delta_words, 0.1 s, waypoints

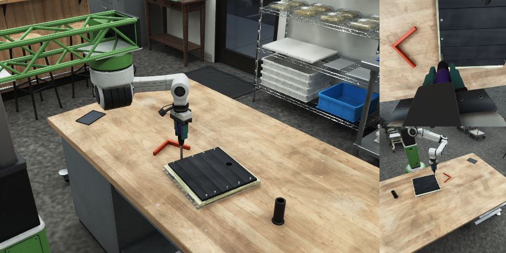R -44 907 1537, 0 100 0, 63 0 -78, 35. Base. Camera 1077, 0 49 87, 100 1 0

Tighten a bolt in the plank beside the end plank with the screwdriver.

R down 4 tipaway 0 close 35 B500500500
